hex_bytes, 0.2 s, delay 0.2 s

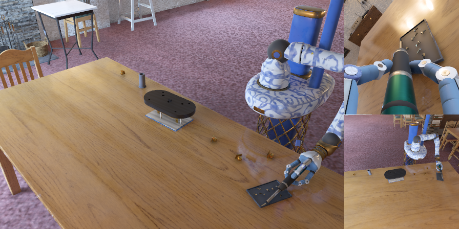R 474 883 908, -77 29 -57, 7 92 38, 21, tips 0 -23 145, 16 10 146, -12 8 146. Base. Camera 933, 0 54 84, 100 0 0

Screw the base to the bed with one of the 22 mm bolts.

8037F783A7FB7FA7F2F3D800800800800800800800800800800800800
